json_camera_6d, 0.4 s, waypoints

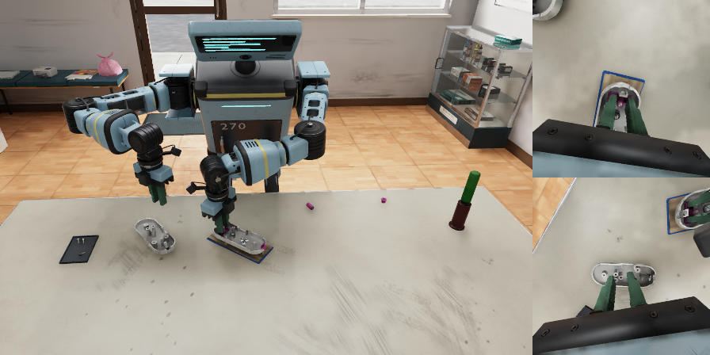R -325 66 1125, 2 84 55, 85 27 -45, 21. L -134 151 1150, 5 81 59, 52 -52 68, 18. Camera 785, 0 -84 -54
{"right": {"position": [-0.325, 0.066, 1.125], "rotation": [0.525, -0.474, 0.707, 0.851, 0.274, -0.448], "gripper": 0.021}, "left": {"position": [-0.134, 0.151, 1.150], "rotation": [-0.855, -0.267, 0.444, 0.516, -0.523, 0.678], "gripper": 0.018}}

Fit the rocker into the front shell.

{"right": {"position": [-0.325, 0.066, 1.125], "rotation": [0.524, -0.470, 0.710, 0.851, 0.274, -0.448], "gripper": 0.021}, "left": {"position": [-0.132, 0.149, 1.152], "rotation": [-0.855, -0.267, 0.444, 0.516, -0.523, 0.678], "gripper": 0.018}}
